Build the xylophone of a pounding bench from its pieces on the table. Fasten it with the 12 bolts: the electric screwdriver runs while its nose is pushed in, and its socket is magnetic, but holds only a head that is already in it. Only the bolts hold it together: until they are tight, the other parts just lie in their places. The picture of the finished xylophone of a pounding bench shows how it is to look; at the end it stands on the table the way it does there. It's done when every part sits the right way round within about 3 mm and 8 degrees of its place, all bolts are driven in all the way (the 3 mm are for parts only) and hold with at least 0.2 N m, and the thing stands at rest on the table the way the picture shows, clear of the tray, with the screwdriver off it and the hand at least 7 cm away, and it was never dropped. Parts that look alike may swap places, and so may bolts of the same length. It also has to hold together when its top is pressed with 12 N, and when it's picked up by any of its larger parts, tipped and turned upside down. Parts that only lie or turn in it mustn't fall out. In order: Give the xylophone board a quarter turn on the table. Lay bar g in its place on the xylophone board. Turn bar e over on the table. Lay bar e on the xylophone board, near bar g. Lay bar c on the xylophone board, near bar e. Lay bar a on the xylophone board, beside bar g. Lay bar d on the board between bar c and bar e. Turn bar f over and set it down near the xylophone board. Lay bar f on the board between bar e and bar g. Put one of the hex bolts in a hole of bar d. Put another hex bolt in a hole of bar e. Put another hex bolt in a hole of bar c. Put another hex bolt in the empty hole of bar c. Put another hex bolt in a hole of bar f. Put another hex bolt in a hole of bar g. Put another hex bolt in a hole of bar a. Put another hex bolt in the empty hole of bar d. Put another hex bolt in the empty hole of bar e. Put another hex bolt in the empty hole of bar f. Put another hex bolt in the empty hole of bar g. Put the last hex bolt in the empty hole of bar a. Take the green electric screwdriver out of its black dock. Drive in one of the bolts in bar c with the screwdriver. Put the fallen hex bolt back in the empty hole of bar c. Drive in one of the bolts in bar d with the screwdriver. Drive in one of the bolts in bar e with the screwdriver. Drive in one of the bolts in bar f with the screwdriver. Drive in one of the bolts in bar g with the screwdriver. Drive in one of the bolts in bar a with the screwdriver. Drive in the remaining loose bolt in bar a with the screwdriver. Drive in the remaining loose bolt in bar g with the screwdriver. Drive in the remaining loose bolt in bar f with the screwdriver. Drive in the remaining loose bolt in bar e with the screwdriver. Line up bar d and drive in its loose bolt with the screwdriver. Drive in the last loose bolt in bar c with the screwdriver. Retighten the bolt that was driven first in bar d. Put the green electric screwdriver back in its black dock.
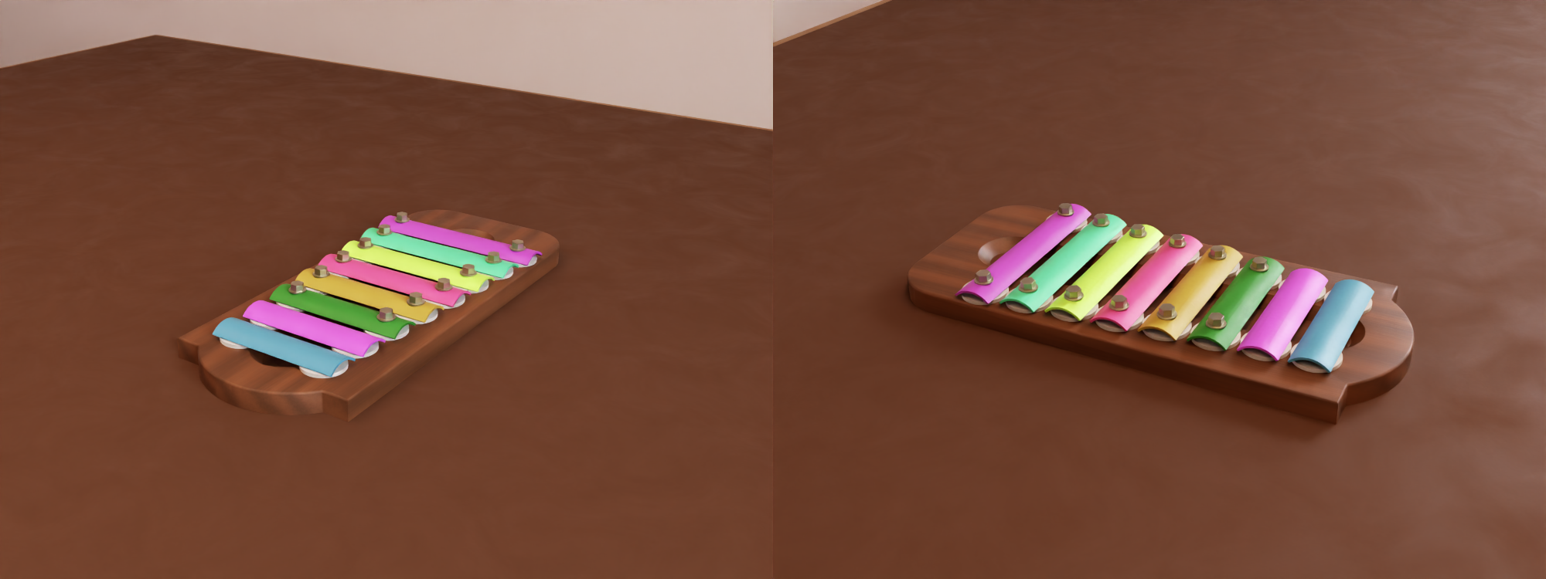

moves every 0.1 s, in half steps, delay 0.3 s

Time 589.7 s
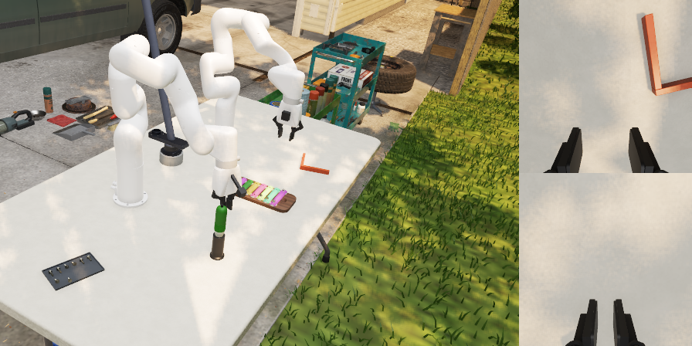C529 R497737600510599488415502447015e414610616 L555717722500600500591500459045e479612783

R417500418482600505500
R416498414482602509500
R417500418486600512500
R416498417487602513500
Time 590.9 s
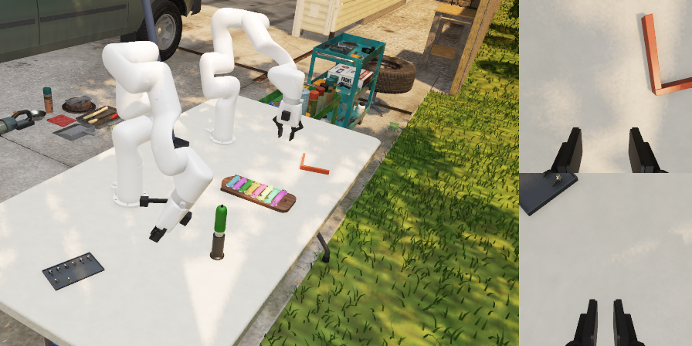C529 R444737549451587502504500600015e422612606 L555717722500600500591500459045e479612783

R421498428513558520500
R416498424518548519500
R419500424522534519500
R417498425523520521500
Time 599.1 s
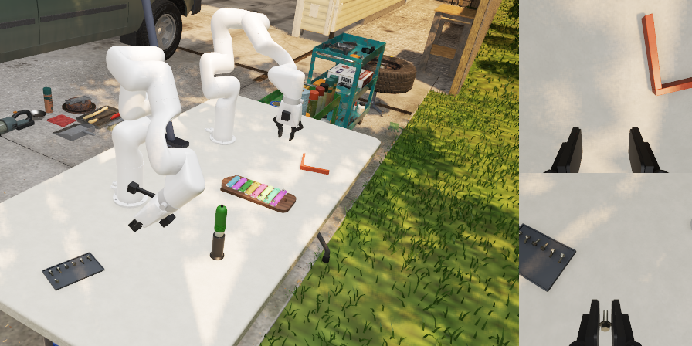C529 R434722545438577518528500596011e425613603 L555717722500600500591500459045e479612783

R575498577501466480500
R579496580501464480500
R576496579503466479500
R580498581504466481500
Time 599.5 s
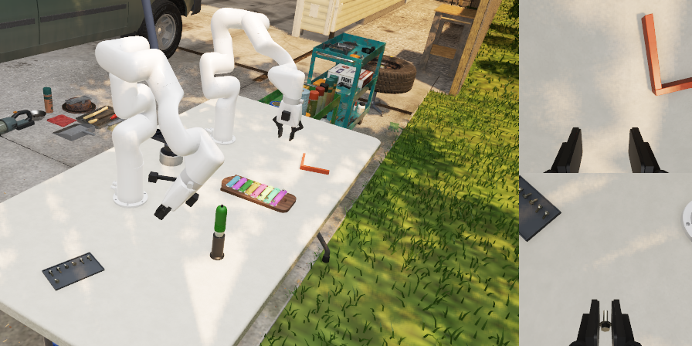C529 R451721562447585501502500600011e413610613 L555717722500600500591500459045e479612783

R579500582506464479500
R579500582507464481500
R577500581508466480500
R579504580509466482500
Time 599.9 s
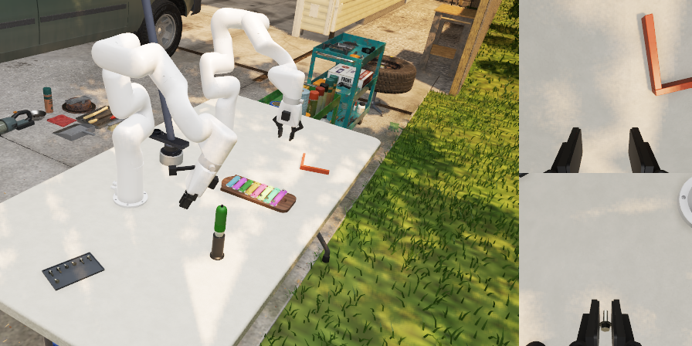C529 R467721579460591490477500597011e406610617 L555717722500600500591500459045e479612783

R578508578509466482500
R579510582511464483500
R576512582512464482500
R576516582513466484500
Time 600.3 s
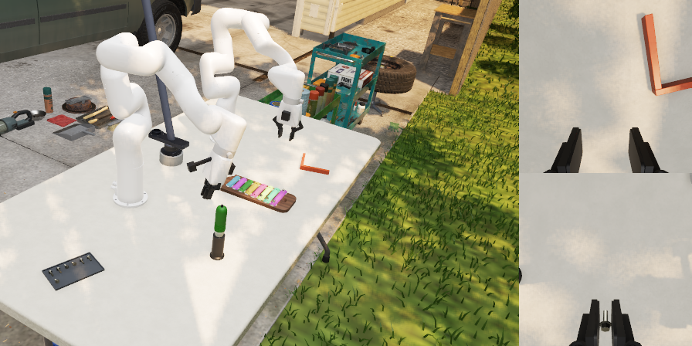C529 R484721596476596487453500588011e406610618 L555717722500600500591500459045e479612783

R575522580513466484500
R575526580514466486500
R575528580514466486500
R575532580516466487500
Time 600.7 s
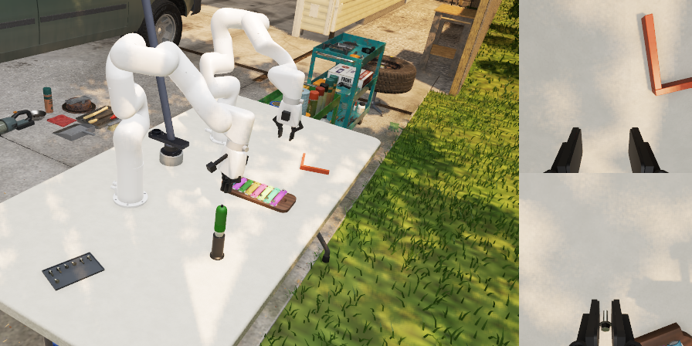C529 R499724613489599490432500573011e413610618 L555717722500600500591500459045e479612783

R573530574516468487500
R566532567515472490500
R551528548512480492500
R528526524507488496500
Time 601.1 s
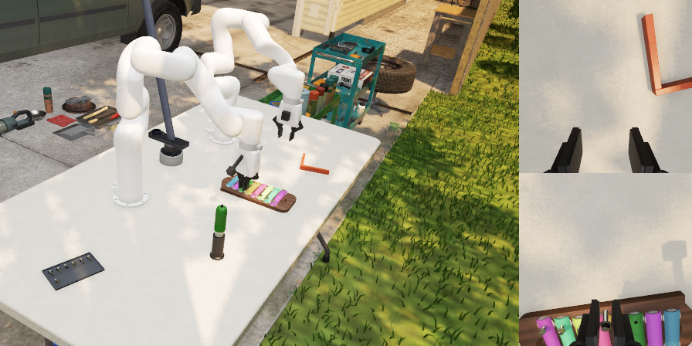C529 R515730630500600499416500554011e425611620 L555717722500600500591500459045e479612783

R516526509503494498500
R506524498
R502520496
R501510497
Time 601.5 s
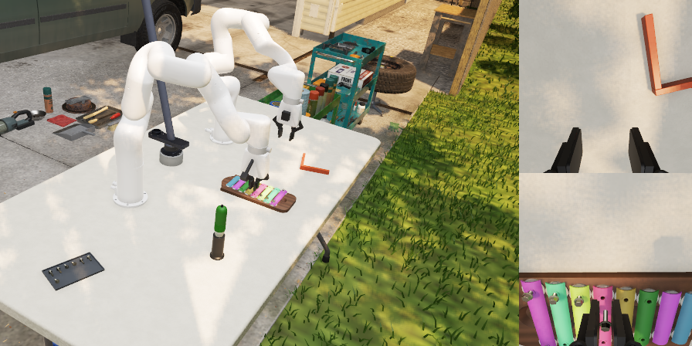C529 R523735639503600506409500542011e436615621 L555717722500600500591500459045e479612783

hold
hold
hold
hold
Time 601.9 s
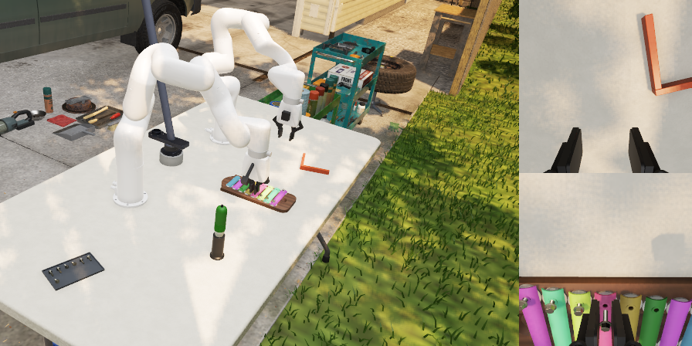C529 R524738639503600506409500542011e439616621 L555717722500600500591500459045e479612783

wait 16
R499504498
R498506497501500497500
R498508497
hold
R501502502
hold
R500502500
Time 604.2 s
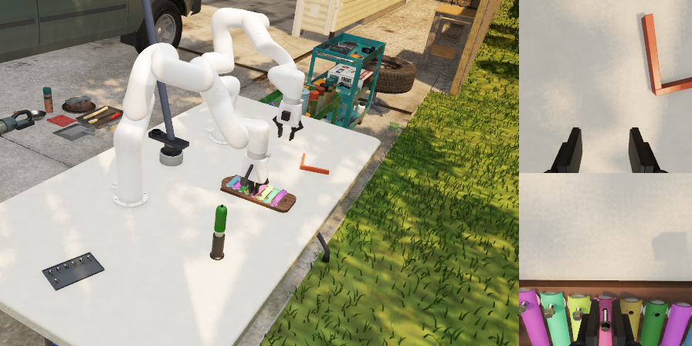C529 R524739639505600507409501542011e439616621 L555717722500600500591500459045e479612783

R500502500
hold
R501502502
hold
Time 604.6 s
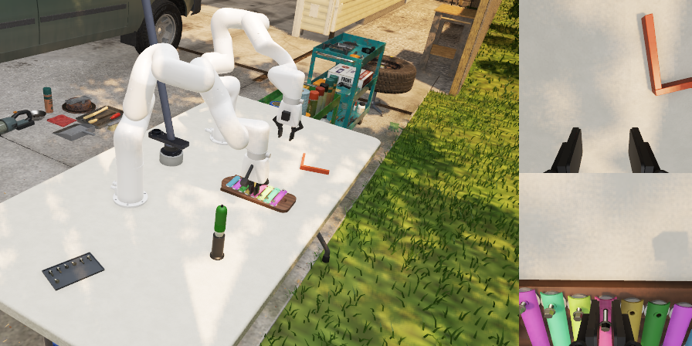C529 R524740639505600507409501542011e439616621 L555717722500600500591500459045e479612783

hold
hold
R500500500502500499500
R499502498503500498500
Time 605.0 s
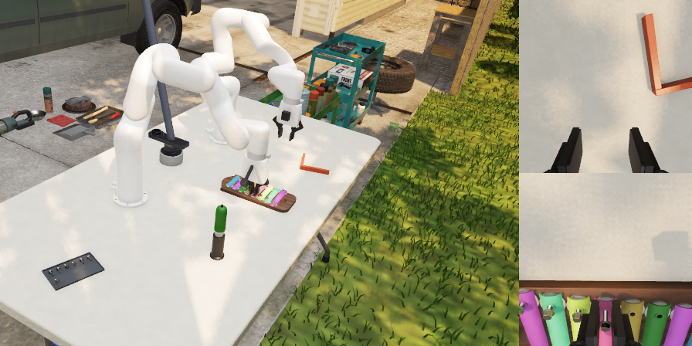C529 R524740639505600507409501542011e440616621 L555717722500600500591500459045e479612783

R499504498506500498500
R499504498508500497500
R499504498509500496500
R499504498509500496500
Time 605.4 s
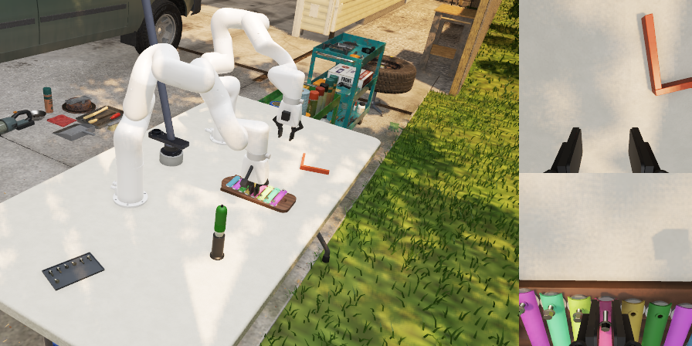C529 R524740639506600508409502542011e440616621 L555717722500600500591500459045e479612783

R501504497509500496500
R499506498507500496500
hold
hold
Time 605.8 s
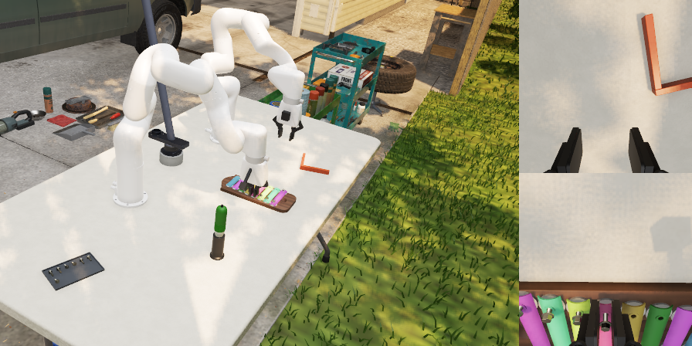C529 R524741638508599515409501542011e439616620 L555717722500600500591500459045e479612783

hold
R500500500
hold
hold
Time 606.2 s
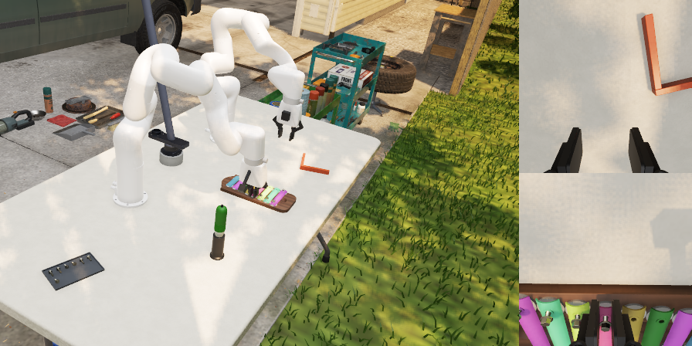C529 R524742638510598517409502542011e440616619 L555717722500600500591500459045e479612783

hold
R500500500500500500514
R500500500500500500504
R500496500
